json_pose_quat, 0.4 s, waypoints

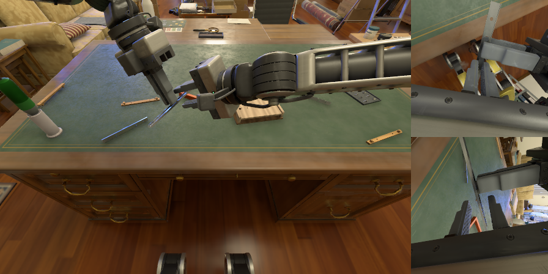R 449 51 209, 43 75 -50, 24 43 87, 30. L 428 82 220, -22 -39 -89, -45 -77 45, 7. Base. Head 0 50. Camera 117 0 457, 64 0 -77, 0 -100 0
{"right": {"position": [0.449, 0.051, 0.209], "rotation": [0.129, 0.221, 0.837, 0.484], "gripper": 0.030}, "left": {"position": [0.428, 0.082, 0.220], "rotation": [0.224, 0.940, -0.251, -0.056], "gripper": 0.007}, "base": [0.000, 0.000, 0.000], "head": [0.001, 0.872]}

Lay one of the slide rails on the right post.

{"right": {"position": [0.423, -0.004, 0.235], "rotation": [0.122, 0.235, 0.849, 0.458]}, "left": {"position": [0.427, 0.095, 0.229], "rotation": [0.210, 0.941, -0.261, -0.053], "gripper": 0.000}, "head": [0.001, 0.870]}
